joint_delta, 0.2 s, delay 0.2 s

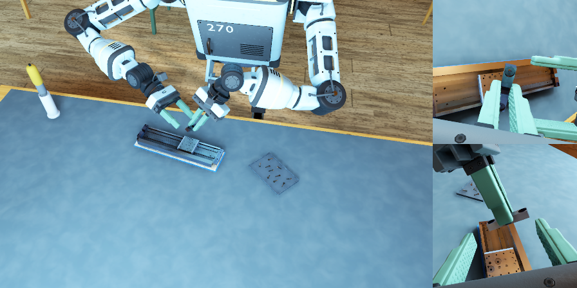R joints 67 65 -72 129 -127 16 -14, 427 -116 139, 43 80 -41, 89 -32 31, 76. L joints 79 18 -70 113 -135 74 57, 445 -75 138, 30 -53 -79, -52 -79 33, 12. Torso joints 426. Base. Camera 1236 161 1013, -63 -13 -76, -19 98 -1

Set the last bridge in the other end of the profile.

R625480436427891639482500 L491557476524460432406488 B500500500
